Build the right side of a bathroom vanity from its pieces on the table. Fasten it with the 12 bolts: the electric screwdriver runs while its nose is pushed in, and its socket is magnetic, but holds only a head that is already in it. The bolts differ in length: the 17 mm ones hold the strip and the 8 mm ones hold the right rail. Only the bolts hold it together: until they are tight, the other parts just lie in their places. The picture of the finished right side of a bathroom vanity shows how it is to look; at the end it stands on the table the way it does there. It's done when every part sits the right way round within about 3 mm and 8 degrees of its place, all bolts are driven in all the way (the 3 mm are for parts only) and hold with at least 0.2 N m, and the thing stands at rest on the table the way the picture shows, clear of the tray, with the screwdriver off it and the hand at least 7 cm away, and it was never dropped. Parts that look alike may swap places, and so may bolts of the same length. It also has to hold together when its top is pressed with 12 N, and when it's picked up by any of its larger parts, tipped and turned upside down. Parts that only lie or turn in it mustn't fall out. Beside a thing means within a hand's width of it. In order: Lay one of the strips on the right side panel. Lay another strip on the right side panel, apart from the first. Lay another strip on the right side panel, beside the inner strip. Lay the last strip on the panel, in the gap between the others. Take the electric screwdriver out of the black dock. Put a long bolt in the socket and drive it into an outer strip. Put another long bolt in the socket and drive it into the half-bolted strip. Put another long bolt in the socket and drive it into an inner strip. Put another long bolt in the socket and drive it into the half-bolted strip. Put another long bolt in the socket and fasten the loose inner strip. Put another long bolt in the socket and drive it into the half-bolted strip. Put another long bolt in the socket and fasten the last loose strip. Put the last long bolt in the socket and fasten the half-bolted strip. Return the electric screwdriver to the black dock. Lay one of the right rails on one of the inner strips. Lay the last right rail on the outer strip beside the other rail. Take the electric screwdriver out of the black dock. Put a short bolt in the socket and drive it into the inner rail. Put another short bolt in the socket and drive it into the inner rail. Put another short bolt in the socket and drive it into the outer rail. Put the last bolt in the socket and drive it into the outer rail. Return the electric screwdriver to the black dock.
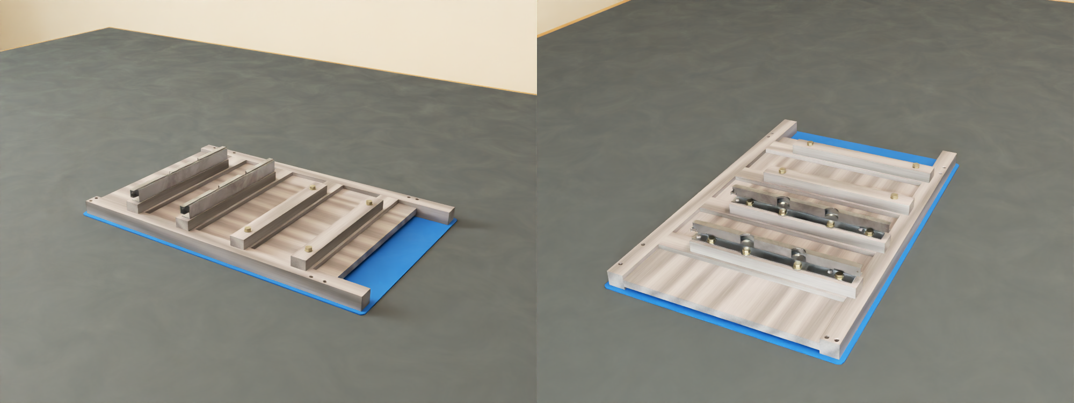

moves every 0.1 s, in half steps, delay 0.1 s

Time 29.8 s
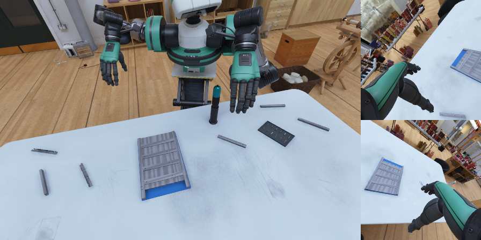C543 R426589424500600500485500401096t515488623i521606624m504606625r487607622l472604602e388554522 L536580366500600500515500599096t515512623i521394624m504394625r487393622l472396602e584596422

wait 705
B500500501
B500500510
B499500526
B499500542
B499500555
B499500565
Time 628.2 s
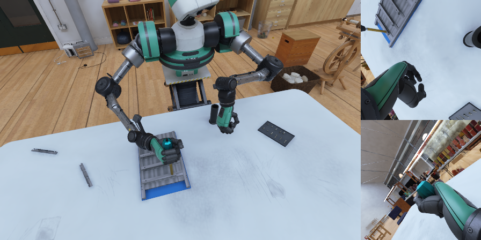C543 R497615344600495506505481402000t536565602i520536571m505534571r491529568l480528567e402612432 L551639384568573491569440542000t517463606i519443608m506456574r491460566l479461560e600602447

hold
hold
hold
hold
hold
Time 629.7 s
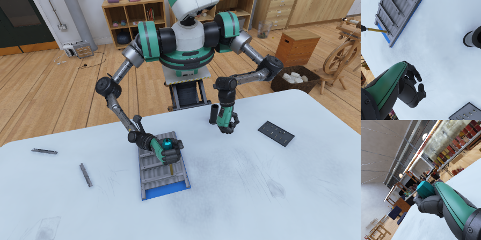C543 R497616344600495506505481402000t536565602i520536571m505534571r491529568l480528567e402613432 L551639384568573491569440542000t517463606i519443608m506456574r491460566l479461560e600602447

hold
R501512499
hold
hold
R499512499
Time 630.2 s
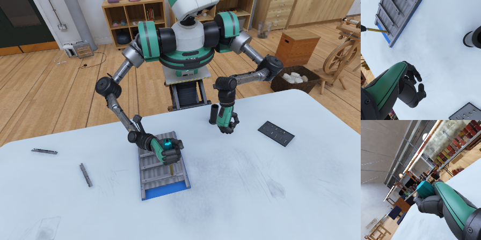C543 R497616344600495506505481402000t536565602i520536571m506534571r491529568l480528567e402612432 L551639384568573491569440542000t517463606i519443608m506456574r491460566l479461560e600602447

Rr498510481
hold
hold
hold
hold
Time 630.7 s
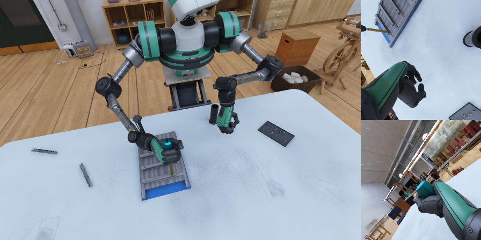C543 R497616343600495506505481402000t536565602i520536571m506534571r491529568l480528567e402612432 L551639384568573491569440542000t517463606i519443608m506456574r491460566l479461560e600602447

hold
hold
hold
hold
Ri502509482
Rm500510482
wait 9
Rm499510483
hold
Ri501509483
Rr499510481
hold
hold
Rt497509494
hold
hold
Rt497509495
hold
hold
hold
hold
hold
hold
hold
Rm500510482
hold
hold
hold
hold
Rt498509494
hold
hold
hold
Rl498511480
hold
hold
hold
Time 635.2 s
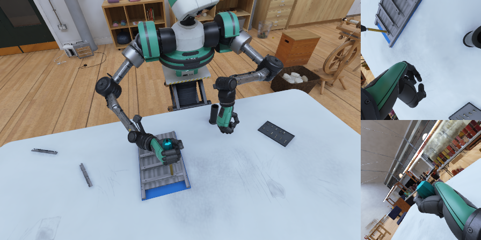C543 R497616343600495506505481402000t536565602i520536571m506534571r491529568l480528567e402612432 L551639384568573491569440542000t517463606i519443608m506456574r491460566l479461560e600602447

hold
hold
hold
hold
hold
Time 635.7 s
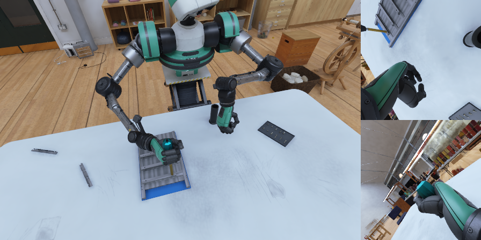C543 R497616343600495506505481402000t536565602i520536571m506534571r491529568l480528567e402613432 L551639384568573491569440542000t517463606i519443608m506456574r491460566l479461560e600602447

hold
hold
Rr498510481
hold
hold
hold
hold
hold
hold
hold
hold
hold
hold
hold
hold
hold
Rm499510483
hold
Rr499510481
hold
hold
Ri502509482
hold
hold
hold
hold
Rl499511480
hold
hold
Rm500510483
hold
hold
hold
Ri501509482
Rl498511481
hold
hold
hold
hold
hold
hold
hold
hold
hold
hold
hold
hold
Rr498510481
Ri501509483
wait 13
Rm499510482r499510481
hold
hold
hold
hold
hold
Rm500510482
hold
hold
hold
R499510499 L507502501500502503500
R499506499 L521504503503506508500
R497500497 L539508508506512514500
R496494499 L554512515509518519500
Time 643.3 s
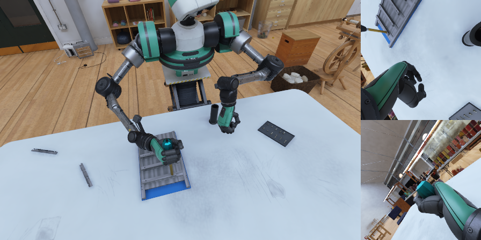C543 R497616343600495506505481402000t536565602i520536571m505534571r491529568l480528567e402612432 L552639384567574491570441541000t517463606i519443608m506456574r491460566l479461560e602602448

R496490499 L564512519509520522500
R499484499 L567512519509522525500
R500478500 L567514519511522526500
R500476503 L570516519511522526500
R500486503i502509483 L571516520511522526500
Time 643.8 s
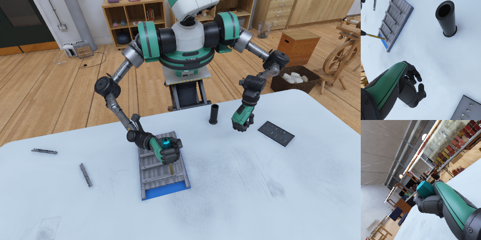C543 R496613343600493505504481402000t536565602i520536571m505534571r491529568l480528567e401611432 L568643388548587487587455521000t517463606i519443608m506456574r491460566l479461560e615602463

R500484500 L570516519511522526500
R500482500 L569516517509522525500
R499480501 L567518516509522525500
R499480501 L567518516511522526500
R499482501 L568516514511522526500
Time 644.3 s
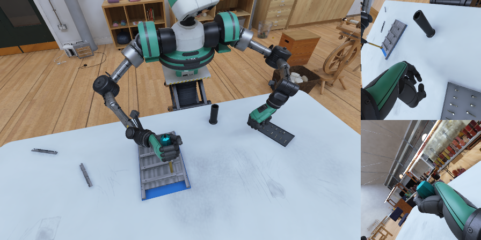C543 R496609343600493505504481402000t536565602i520536571m505534571r491529568l480528567e400610432 L585648393524596488597476499000t517463606i519443608m506456574r491460566l479461560e620601474

R499484501 L568516514512522525500
R499488499 L568516514511522524500
R499492499 L563520515509520522500
R500496500 L556526514509518519500
L540532510506512514500
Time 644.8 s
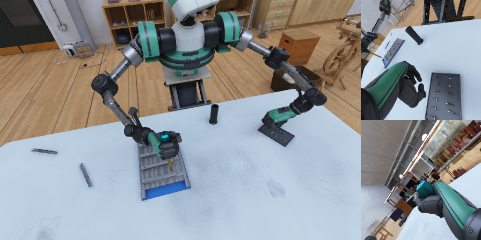C543 R496605343600493506504481402000t536565602i520536571m505534571r491529568l480528567e399608432 L600652397501600494598498481000t517463606i519443608m506456574r491460566l479461560e619602472

L520536505503506506500e489502482
L504530501
L500514500
hold
hold
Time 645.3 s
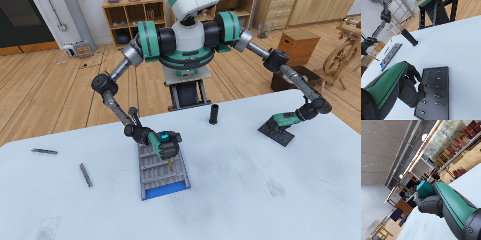C543 R496605343600493506504481402000t536565602i520536571m505534571r491529568l480528567e399608432 L607660398492600498596507473000t517463606i519443608m506456574r491460566l479461560e617603468

Rm500510483
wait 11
Ri501509482
hold
hold
Rl498511480
hold
hold
hold
hold
hold
hold
hold
hold
Rm499510482
hold
L500506500
L500518500
L499526501
L497526500
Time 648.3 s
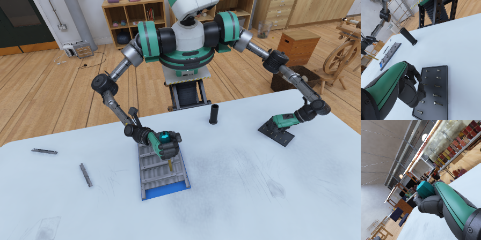C543 R496605343600493506504481402000t536565602i520536571m505534571r491529568l480528567e399608432 L607663398493600499596507474000t517463606i519443608m506456574r491460566l479461560e616604468

L500522500
L500516500500498500500
L499510501
hold
hold
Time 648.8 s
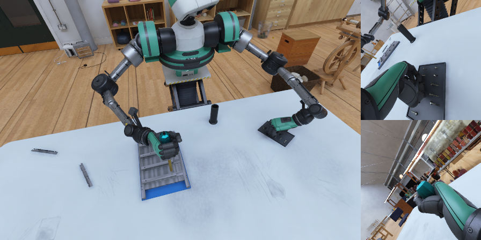C543 R496605343600493506504481402000t536565602i520536571m505534571r491529568l480528567e399608432 L606667398492600499596507474000t517463606i519443608m506456574r491460566l479461560e615606467

Ri502509483m500510483
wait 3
Rl499511480 L501502501
hold
L500504500
L500504500
L499504501
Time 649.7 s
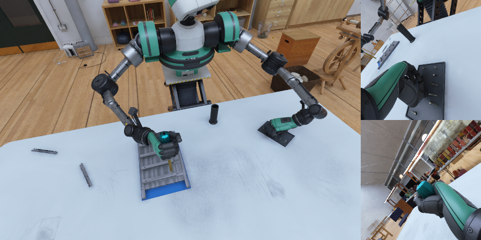C543 R496605343600493506504481402000t536565602i520536571m505534571r491529568l480528567e399608432 L607668398492600499596507474000t517463606i519443608m506456574r491460566l479461560e615606467

L499502501t500496500i500505500
L500504500
Li501505500
L501504501i500503500
Lt500500499i500502499l500500499
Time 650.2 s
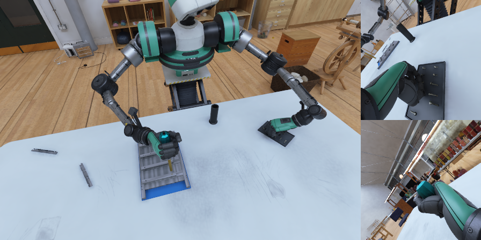C543 R496605343600493506504481402000t536565602i520536571m505534571r491529568l480528567e399608432 L606668398492600498596507474000t517460606i519446608m506456574r491460566l479461560e614606467

Lt500498498i500503498m500500497r500500497l500500497
Lt501498498l501500497
Rl498511481 L501502501t501497499m500500497
Lm500500497r499500497l501499498
Lm500500497l500500498
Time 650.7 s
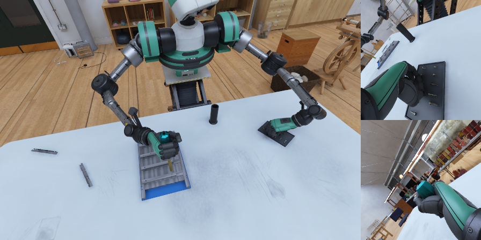C543 R496605343600493506504481402000t536565602i520536571m505534571r491529568l480528567e399608432 L606669398492600498596507474000t518460605i519447607m506456571r491460563l479461557e614606467

Lm500500497r500500497l500500498
Lm500500497r500500497l500500498
Lm500500497r500499498l500499498
Lm500500497r500499498e479538499
Lm500499498l500499499
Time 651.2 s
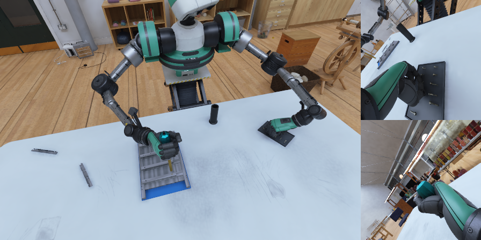C543 R496605343600493506504481402000t536565602i520536571m505534571r491529568l480528567e399608432 L606668398492600498596507474000t518460605i519447607m506456567r490460559l479460554e614606467

Lr500499499l500499499
hold
Ri501509483 Lr499499499
hold
hold
Lr500499500
hold
hold
hold
hold
Rm500510482
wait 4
Rr498510480
Rl499511480
hold
hold
hold
Li501504498
hold
hold
hold
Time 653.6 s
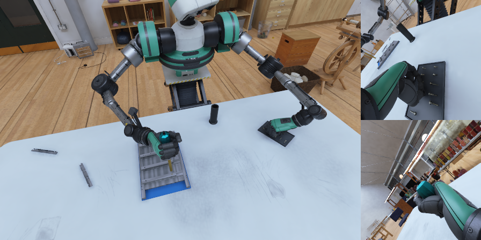C543 R496605343600493506504481402000t536565602i520536571m506534571r491529568l480528567e399608432 L606668398493600499596507474000t518460605i519447607m506455565r490458557l478458552e612611467

hold
Rr499510481
Rl498511481
hold
hold
hold
Ri502509482
hold
hold
hold
Rm500510483
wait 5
R501496501 L500500503t500498500
R506492505l499511480 L500492503i500503499
R513488509 L501480501t500499500
R522482515500500500500 L500460500m500501501r500500501
R529478519 L497448497499500501500l501501501
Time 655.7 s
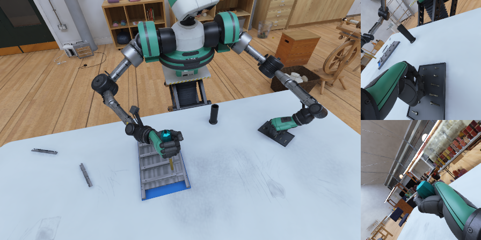C543 R497604343600493505504481402000t536565602i520536571m506534571r491529568l480528567e399608432 L606667398493600499596507474000t518460606i519447608m506455565r490458557l478458552e612611467

R535474521500498497500 L487448496490498499500
R539470525 L477454495480496498500m500500501
R542468528 L467464494470494497500r500501501
R544468530500500500500 L463472490466492496500m500500501
R544468530i501509483l498511481 L459478489463492496500
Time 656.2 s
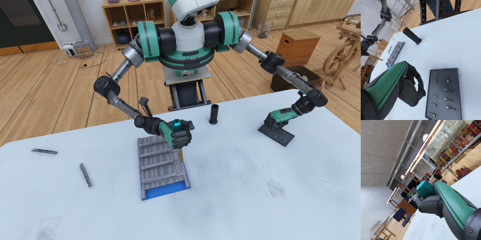C543 R508597349599491506505481402000t536565602i520536571m506534571r491529568l480528567e401610431 L601654396495598482597501477000t518460606i519447608m506456566r490458559l479459553e617609475

R542468528500500497500r499511481 L457480490462492497500m500500501
R541468527500498497500 L457480490462492497500l500500501
R542470528 L457480487463492496500
R542468528499498499500 L457480487463494496500t500498499e512492543
R542470528 L457482487463494496500
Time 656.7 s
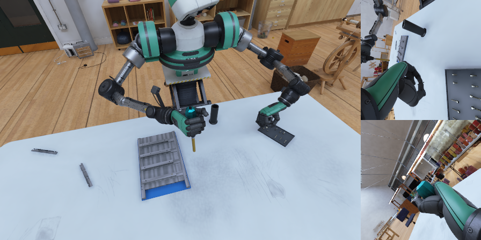C543 R519589357599488508505482402000t536565602i520536571m506534571r491529568l480528567e406614430 L590649391502587451598490486000t518460606i519447608m506456567r490459559l479460554e620610488

R543470527501500499500 L457480487462492494500
R543468527501500499500 L457480487462492494500
R543468527500500497500 L459480489462494494500
R543468527 L459480489463494496500
R542468528499498499500m499510483 L459482489463492496500
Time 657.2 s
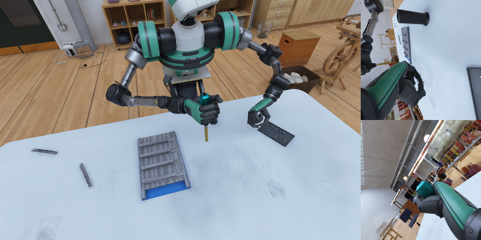C543 R530582363599485508505482402000t536565602i520536571m506534571r491529568l480528567e414619428 L580643386510566426598482496000t518460606i519448608m506456567r490459560l479460554e622609498

R542468528499498499500 L458482486462492494500
R541470527501498499500 L458482486462492494500
R542470528 L457480487463494496500
R542470528500500500500 L456480486463494496500
R541472527499500499500l499511481 L456480483462492494500
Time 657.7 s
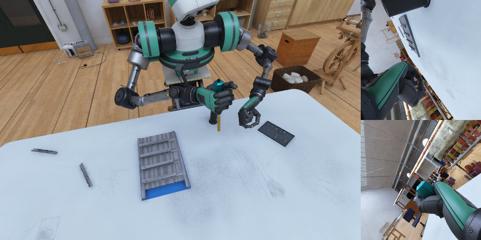C543 R540575369598483509506482402000t536565602i520536571m505534571r491529568l480528567e424623425 L570638382517541410597479509000t518460606i519448608m506456567r490459560l479460554e619614503

R541470527i502509483 L456482483462492494500
R541468527500498497500e542504490 L456484486462492494500
R541468527 L456484486462492494500
R542474525 L456486486462492494500
R536488520500500500500 L457486485464492494500
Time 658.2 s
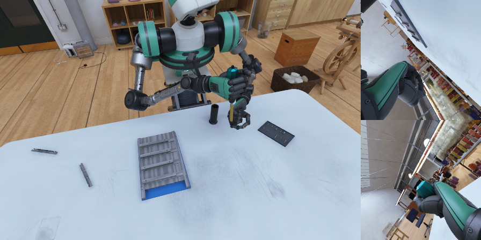C543 R552567377597480510507481402000t536565602i520536571m505534571r491529568l480528567e436626423 L558631377525504403595480524000t518460606i519448608m506456567r490459560l479460554e604632505

R529504516m500510483r498511482 L461484486466494496500
R516520509500500500500 L471476490476496497500
R509528505 L483470495489498498500
R503526503 L493476499
R501518501
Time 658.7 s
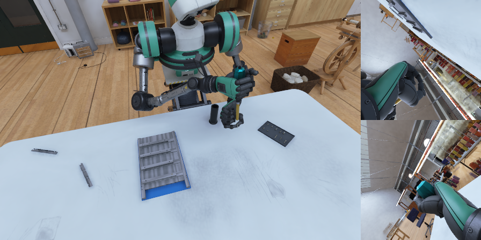C543 R557570379597479510507481402000t536565602i520536571m505534571r491529568l480528567e443629426 L551625374529483406593483532000t518460606i519448608m506456567r490459560l479460554e588642505

R501508501l498511481
L500498500
hold
hold
Rr499511482
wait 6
Rl499511481
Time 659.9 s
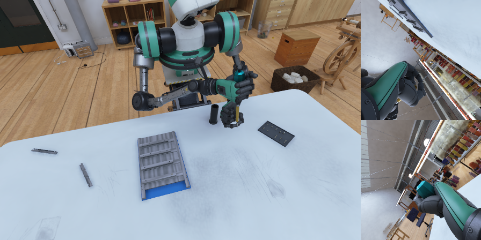C543 R558572379597479510507481402000t536565602i520536571m505534571r491529568l480528567e443631427 L551624374529484406593483531000t518460606i519448608m506456567r490459560l479460554e588642505

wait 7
Rl498511481
hold
hold
hold
hold
hold
Ri501509483
hold
hold
hold
hold
hold
Li501503498
Lt500495498i501505497m500500499r500499499l500500499
Li501506496m500499498r500499498l500499498
Lt500494497e506498500
Lm500499498r500499498l500499498e521490495
Rt497509494 Lm500500498r500499498e534484490
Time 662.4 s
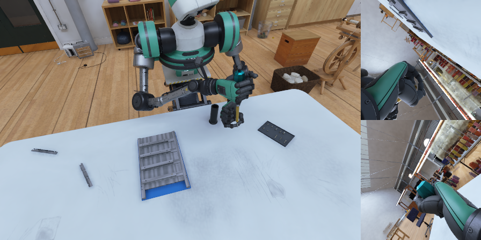C543 R558572379597479510507481402000t536565602i520536571m505534571r491529568l480528567e443631427 L551624374529484406593483531000t518460606i519448608m506455565r490458558l478459553e589642505

Lm500500498e538480489
Rl499511481 Le536480487
Re496496496 Le536478487
Rm500510483 Le538476486
Le538472483
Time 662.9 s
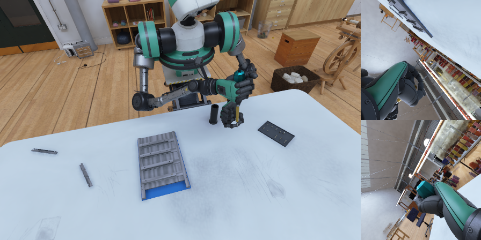C543 R558572379597479510507481402000t536565602i520536571m505534571r491529568l480528567e443631427 L551624374529484406593483532000t517460606i519448608m506455563r490457556l478458551e597637502

Le538470483
Rr498511482 Le536468482
L500498503499500501500e525478488
L499496504500500503500
L499494504
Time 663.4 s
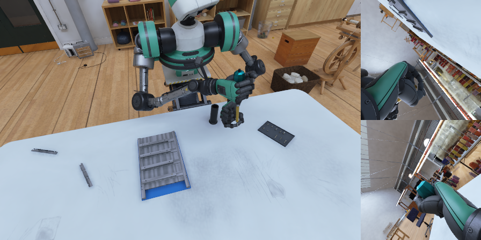C543 R558572379597479510507481402000t536565602i519536571m505534571r491529568l480528567e443631427 L551624375529483406593484532000t517460606i519448608m506455563r490457556l478458551e606630498

Ri502509482l498511481 L499494504500500503500
Rt498509495 L497496506
L497496506500500503500
L499492504
L499492501
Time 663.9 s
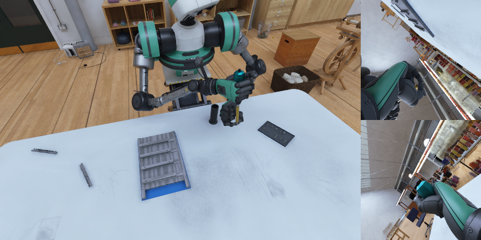C543 R558572379597479511507481402000t536565602i520536571m506534571r491529568l480528567e443631427 L550623376529484406594486532000t517460606i519448608m506455563r490457556l478458551e607630498

L499492501
L500494500
L499494499
Rr499511482l499511481
L499496499
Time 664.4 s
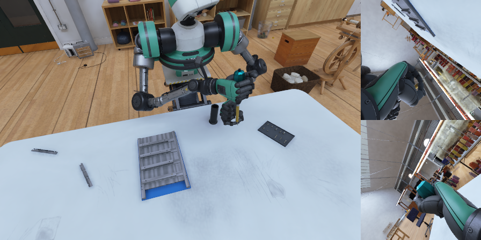C543 R558572379597479511507481402000t536564603i520536571m506534571r491529568l480528567e443631427 L550622376530485406594486532000t518460606i519448608m506455563r490457556l478458551e607629497

L501496499
hold
L499496499503502500500
L497496500510508501500
L499496501516514504500
